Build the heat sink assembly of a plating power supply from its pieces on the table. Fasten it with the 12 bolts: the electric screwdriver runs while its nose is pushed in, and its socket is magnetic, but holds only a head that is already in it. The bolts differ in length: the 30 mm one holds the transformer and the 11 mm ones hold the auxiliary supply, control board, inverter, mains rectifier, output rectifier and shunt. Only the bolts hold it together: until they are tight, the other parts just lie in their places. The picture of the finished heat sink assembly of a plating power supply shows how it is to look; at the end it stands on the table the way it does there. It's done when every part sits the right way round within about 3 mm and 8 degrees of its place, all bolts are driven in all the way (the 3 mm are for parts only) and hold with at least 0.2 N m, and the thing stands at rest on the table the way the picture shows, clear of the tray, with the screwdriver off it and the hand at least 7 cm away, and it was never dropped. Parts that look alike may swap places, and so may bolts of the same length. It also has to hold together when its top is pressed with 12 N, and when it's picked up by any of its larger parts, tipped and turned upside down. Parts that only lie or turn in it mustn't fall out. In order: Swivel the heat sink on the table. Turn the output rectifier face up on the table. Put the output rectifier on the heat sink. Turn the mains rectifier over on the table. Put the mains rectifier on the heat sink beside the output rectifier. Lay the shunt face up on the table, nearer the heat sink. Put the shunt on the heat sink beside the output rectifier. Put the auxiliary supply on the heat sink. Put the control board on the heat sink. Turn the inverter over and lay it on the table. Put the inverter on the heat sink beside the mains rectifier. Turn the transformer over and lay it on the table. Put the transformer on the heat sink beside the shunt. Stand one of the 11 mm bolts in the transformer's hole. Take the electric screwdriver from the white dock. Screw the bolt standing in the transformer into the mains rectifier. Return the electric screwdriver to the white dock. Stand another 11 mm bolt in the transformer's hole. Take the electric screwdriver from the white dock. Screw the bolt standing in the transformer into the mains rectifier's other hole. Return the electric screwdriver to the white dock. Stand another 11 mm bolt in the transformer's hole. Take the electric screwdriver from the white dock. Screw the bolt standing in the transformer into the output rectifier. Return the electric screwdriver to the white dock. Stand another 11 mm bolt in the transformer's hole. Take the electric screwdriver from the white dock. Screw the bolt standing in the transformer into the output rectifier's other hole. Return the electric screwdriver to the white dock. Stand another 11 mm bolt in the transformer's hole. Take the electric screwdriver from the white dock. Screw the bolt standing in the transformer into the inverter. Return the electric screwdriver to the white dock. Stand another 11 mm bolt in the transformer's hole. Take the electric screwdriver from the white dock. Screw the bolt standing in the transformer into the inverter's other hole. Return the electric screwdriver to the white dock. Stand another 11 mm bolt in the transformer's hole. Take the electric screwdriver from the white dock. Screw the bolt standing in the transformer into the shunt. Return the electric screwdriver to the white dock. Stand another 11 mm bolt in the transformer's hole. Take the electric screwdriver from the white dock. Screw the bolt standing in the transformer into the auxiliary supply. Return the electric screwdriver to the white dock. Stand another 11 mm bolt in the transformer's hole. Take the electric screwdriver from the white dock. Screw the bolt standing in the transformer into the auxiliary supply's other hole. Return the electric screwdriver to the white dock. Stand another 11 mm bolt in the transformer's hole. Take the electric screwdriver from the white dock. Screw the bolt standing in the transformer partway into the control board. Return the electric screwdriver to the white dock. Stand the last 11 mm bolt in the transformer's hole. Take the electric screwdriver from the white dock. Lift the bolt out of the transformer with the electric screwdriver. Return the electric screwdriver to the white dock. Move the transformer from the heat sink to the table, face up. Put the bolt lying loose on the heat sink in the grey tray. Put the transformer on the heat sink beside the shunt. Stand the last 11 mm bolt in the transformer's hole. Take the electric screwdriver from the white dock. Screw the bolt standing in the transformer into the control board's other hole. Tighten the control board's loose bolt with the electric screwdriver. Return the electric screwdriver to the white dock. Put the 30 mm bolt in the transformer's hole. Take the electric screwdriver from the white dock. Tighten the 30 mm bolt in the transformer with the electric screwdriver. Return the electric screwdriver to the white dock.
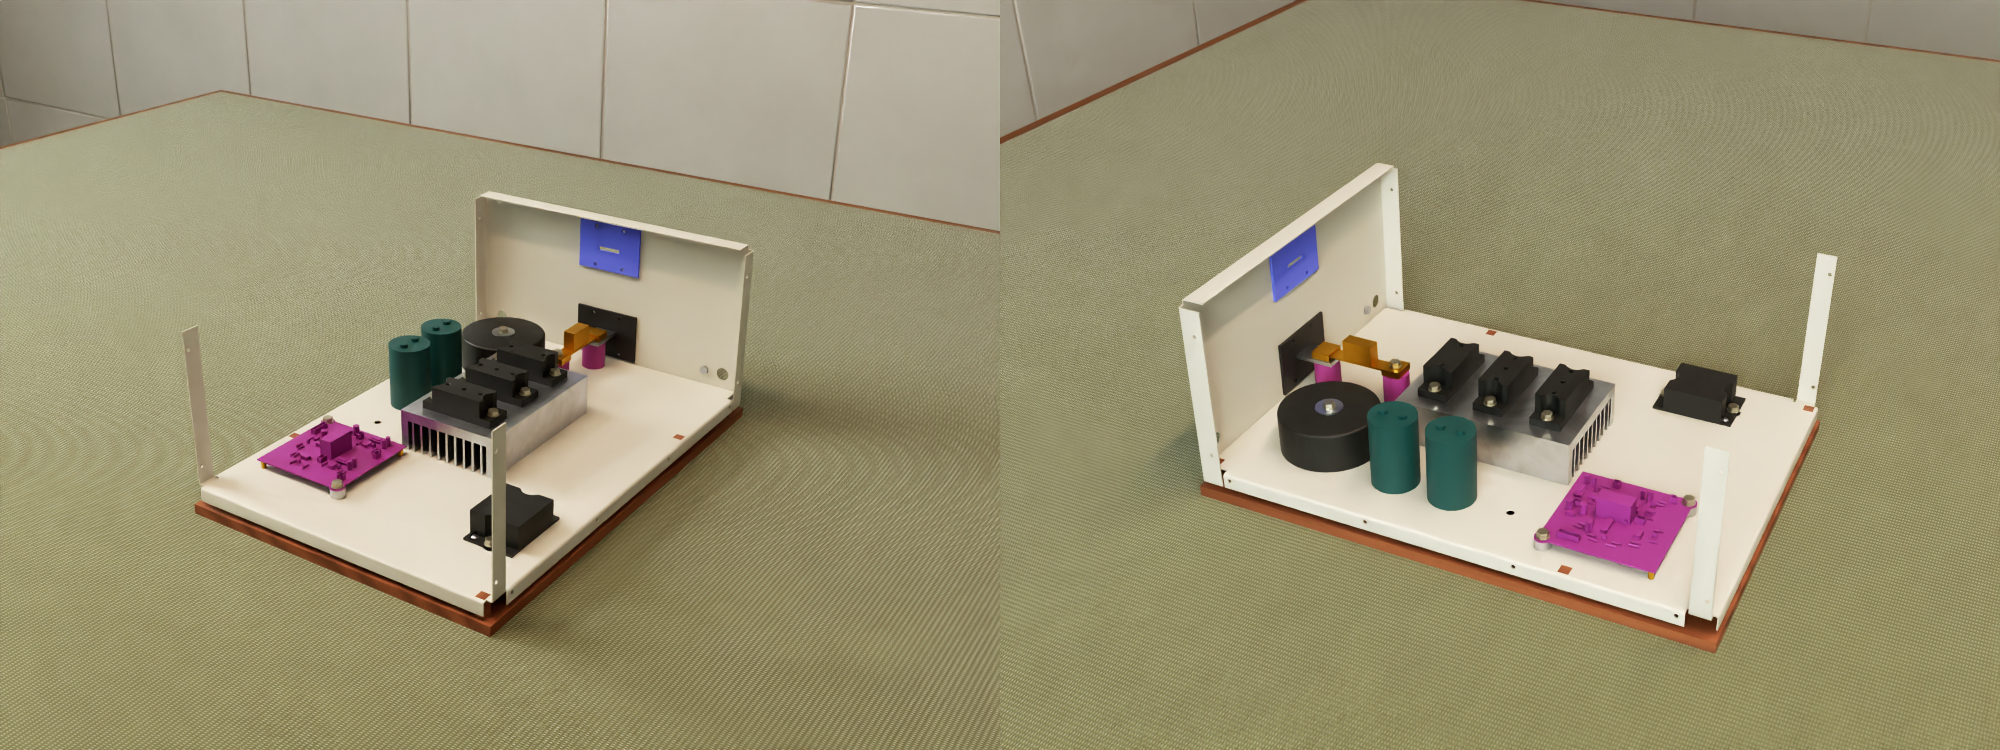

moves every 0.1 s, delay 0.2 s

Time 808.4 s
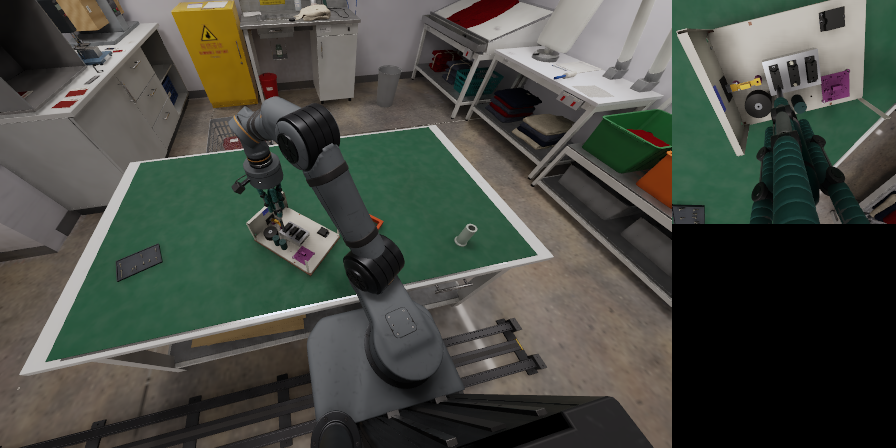C553 R451647379502600499600498496030e490555341

R501500500
hold
R500500500
hold
hold
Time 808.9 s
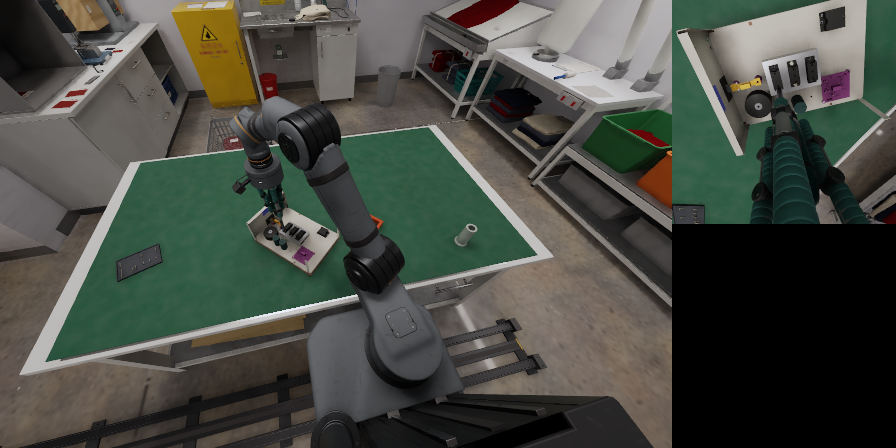C553 R451648380501600499600499496030e490555341

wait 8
R500502500
R500503500
R500503500
R500503500
R500503500
R500503500
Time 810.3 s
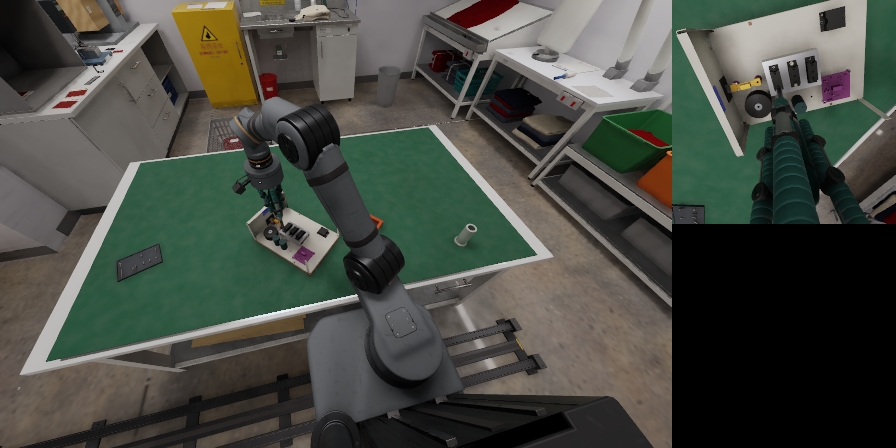C553 R451648380502600499600498496030e490555342

R500504500
hold
hold
hold
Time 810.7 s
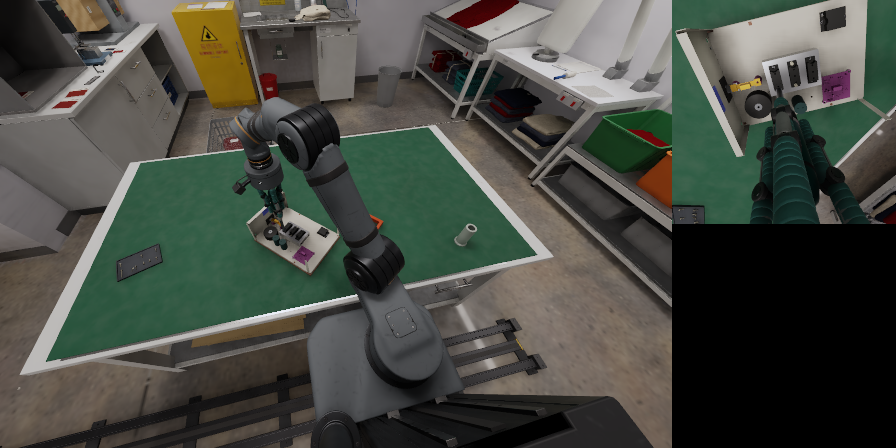C553 R451648380501600499600498496030e490555342

hold
R500504500
hold
hold
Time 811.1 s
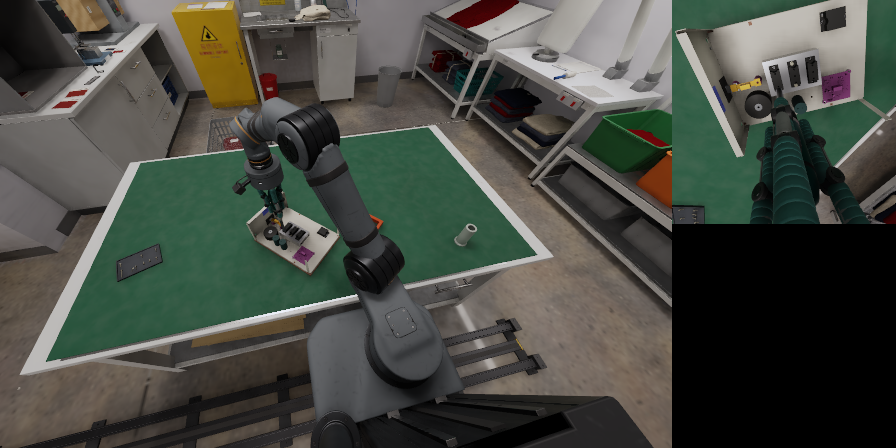C553 R451648380502600499600498496030e490555342

hold
hold
R500504500
hold
